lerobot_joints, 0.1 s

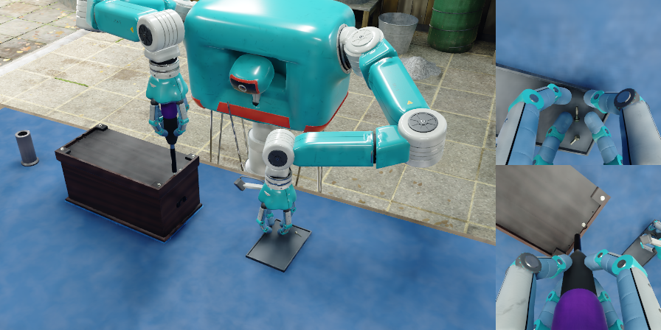R joints 108 30 -75 75 107 -95 -6, 477 -22 268, 0 1 -100, 25 97 1, 22, tips 0 -18 122, 18 0 122, 0 18 122, -17 0 122. L joints 66 54 -72 115 -105 83 -47, 399 196 18, 0 -1 -100, -53 -85 1, 22, tips 0 17 122, 19 0 123, 0 -18 123, -19 0 123. Torso joints 370. Base. Camera 1286 547 837, -75 -36 -56, -43 90 0
{"right_j1.pos": 108.4, "right_j2.pos": 29.8, "right_j3.pos": -74.9, "right_j4.pos": 75.5, "right_j5.pos": 107.5, "right_j6.pos": -94.5, "right_j7.pos": -5.8, "right_grip.pos": 18, "right_thumb_x.pos": 0.0, "right_thumb_y.pos": -17.9, "right_thumb_z.pos": 121.7, "right_index_x.pos": 17.6, "right_index_y.pos": 0.0, "right_index_z.pos": 122.3, "right_middle_x.pos": 0.0, "right_middle_y.pos": 17.8, "right_middle_z.pos": 122.4, "right_ring_x.pos": -17.4, "right_ring_y.pos": 0.0, "right_ring_z.pos": 122.2, "left_j1.pos": 65.9, "left_j2.pos": 53.6, "left_j3.pos": -72.5, "left_j4.pos": 114.7, "left_j5.pos": -104.7, "left_j6.pos": 82.7, "left_j7.pos": -47.3, "left_grip.pos": 17, "left_thumb_x.pos": 0.0, "left_thumb_y.pos": 17.1, "left_thumb_z.pos": 122.2, "left_index_x.pos": 19.0, "left_index_y.pos": 0.0, "left_index_z.pos": 122.9, "left_middle_x.pos": 0.0, "left_middle_y.pos": -18.2, "left_middle_z.pos": 122.8, "left_ring_x.pos": -18.7, "left_ring_y.pos": 0.0, "left_ring_z.pos": 123.2, "t1.pos": 369.7, "forward.pos": 0.0, "left.pos": 0.0, "turn_left.pos": 0.0}

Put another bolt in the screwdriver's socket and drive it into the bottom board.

{"right_j1.pos": 108.3, "right_j2.pos": 29.8, "right_j3.pos": -74.9, "right_j4.pos": 75.5, "right_j5.pos": 107.4, "right_j6.pos": -94.5, "right_j7.pos": -5.8, "right_grip.pos": 6, "right_thumb_x.pos": -1.0, "right_thumb_y.pos": 6.1, "right_thumb_z.pos": 106.7, "right_index_x.pos": -13.4, "right_index_y.pos": -4.0, "right_index_z.pos": 100.3, "right_middle_x.pos": -3.0, "right_middle_y.pos": -15.2, "right_middle_z.pos": 98.4, "right_ring_x.pos": 16.6, "right_ring_y.pos": -4.0, "right_ring_z.pos": 97.2, "left_j1.pos": 65.7, "left_j2.pos": 53.3, "left_j3.pos": -72.9, "left_j4.pos": 114.3, "left_j5.pos": -105.4, "left_j6.pos": 82.6, "left_j7.pos": -47.2, "left_grip.pos": 14, "left_thumb_x.pos": 0.0, "left_thumb_y.pos": 15.2, "left_thumb_z.pos": 123.1, "left_index_x.pos": 15.0, "left_index_y.pos": 0.0, "left_index_z.pos": 122.9, "left_middle_x.pos": 0.0, "left_middle_y.pos": -14.2, "left_middle_z.pos": 122.8, "left_ring_x.pos": -13.7, "left_ring_y.pos": 0.0, "left_ring_z.pos": 123.2, "t1.pos": 369.4, "forward.pos": 0.1, "left.pos": 0.0, "turn_left.pos": 0.0}
